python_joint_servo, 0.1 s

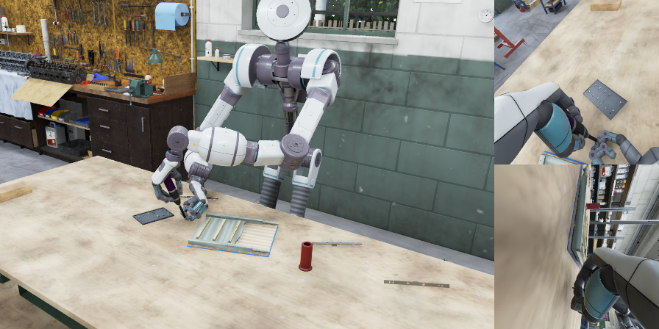R joints 25 33 -39 106 9 -25 -40, 673 -87 780, 83 -13 -55, 22 97 10, 0, tips 24 51 133, 28 66 136, 9 54 84. L joints 72 11 -59 76 53 -87 21, 725 -100 903, -40 13 -91, -75 52 41, 23, tips 20 -30 153, 32 -74 154, 7 -74 154. Torso joints 526. Base. Camera 1916 1053 1608, -78 -53 -33, -56 82 3
right.servo_j([0.438, 0.569, -0.683, 1.843, 0.153, -0.439, -0.696])
right.gripper.move(0.000)
right.move_thumb(0.024, 0.051, 0.133)
right.move_index(0.028, 0.066, 0.136)
right.move_middle(0.009, 0.054, 0.084)
left.servo_j([1.256, 0.192, -1.025, 1.321, 0.919, -1.514, 0.360])
left.gripper.move(0.023)
left.move_thumb(0.020, -0.030, 0.153)
left.move_index(0.032, -0.074, 0.154)
left.move_middle(0.007, -0.074, 0.154)
torso.move(0.526)
base.move(0.000, 0.000, 0.000)

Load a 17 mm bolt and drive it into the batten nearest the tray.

right.move_thumb(0.025, 0.052, 0.133)
right.move_index(0.029, 0.063, 0.134)
left.servo_j([1.253, 0.190, -1.006, 1.290, 1.002, -1.485, 0.188])
left.gripper.move(0.008)
left.move_thumb(0.023, -0.066, 0.141)
left.move_index(0.030, -0.057, 0.148)
left.move_middle(0.007, -0.055, 0.144)
